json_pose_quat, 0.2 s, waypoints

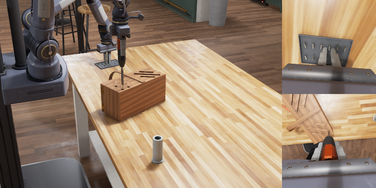R 379 -308 1093, 0 0 -100, 0 -100 0, 32. L 487 364 783, 1 1 -100, -98 -20 -1, 11. Base. Camera -83 -1859 1673, 30 85 -44, 94 -34 -1
{"right": {"position": [0.379, -0.308, 1.093], "rotation": [0.000, -1.000, 0.001, -0.002], "gripper": 0.032}, "left": {"position": [0.487, 0.364, 0.783], "rotation": [0.006, -0.776, 0.631, -0.002], "gripper": 0.011}, "base": [0.000, 0.000, 0.000]}

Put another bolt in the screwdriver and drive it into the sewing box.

{"right": {"position": [0.379, -0.308, 1.092], "gripper": 0.001}, "left": {"position": [0.486, 0.364, 0.780]}}
